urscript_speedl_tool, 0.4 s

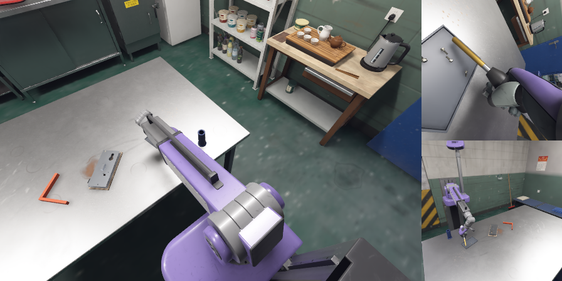R -201 877 589, 6 93 -36, 82 16 56, 0, tips 36 65 102, 19 31 74, 6 29 74, -9 26 69, -20 27 70. Base. Head -38 55. Camera 894, 0 82 57, 100 0 0

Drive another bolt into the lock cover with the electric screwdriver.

speedl(in_tool([-0.021, -0.005, -0.038, 0.00, 0.00, 0.00]), a=5)
rq_move(255)
set_thumb([0.000, 0.000, 0.000])
set_index([0.000, 0.000, 0.000])
set_middle([0.000, 0.000, 0.000])
set_ring([0.001, 0.000, -0.002])
set_little([0.000, 0.000, 0.000])
set_base([0.000, 0.000, 0.000])
set_head([0.00, 0.00])
